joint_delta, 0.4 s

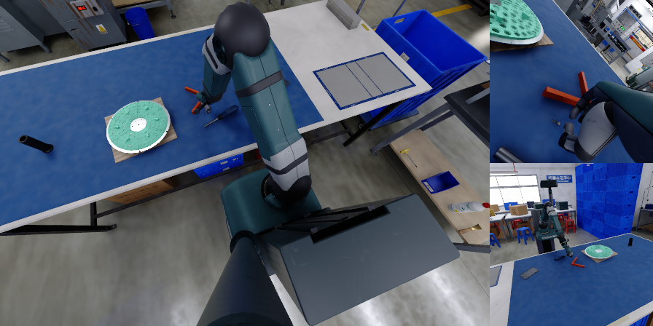R joints -15 36 114 -9 0, 593 160 29, 2 1 -100, 97 26 2, 2, tips 18 34 107, 18 59 108, 6 43 74. Torso joints 550. Base. Camera -7 155 716, 34 -12 -93, -33 -95 0

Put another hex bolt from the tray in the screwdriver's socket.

R492524490487502499t500500500i500500500m500500500 B500500500
